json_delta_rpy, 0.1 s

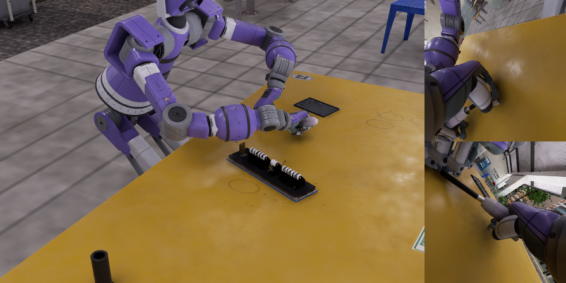R 618 47 6, 40 37 -83, 0 91 41, 0, tips 35 65 102, 20 40 65, 6 39 64, -10 37 58. L 460 59 -2, 28 -11 -95, 34 94 0, 0, tips 19 -40 106, 19 -54 107, 7 -45 63, -10 -43 56. Base. Camera 1275 -1522 905, -49 73 -48, 84 54 -3

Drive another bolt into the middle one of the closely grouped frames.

{"right": {"position": {"x": 2.3, "y": -0.6, "z": 0.9}}}
